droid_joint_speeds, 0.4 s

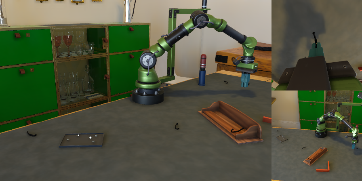R joints -41 46 17 74 -34 72 -47, 325 411 69, 0 1 -100, 100 -5 0, 4. Camera 920 -933 443, -71 65 -29, 68 74 0

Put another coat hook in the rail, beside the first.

[0.43, -0.40, -0.01, 0.48, 0.12, -0.12, -0.20, 1.00]
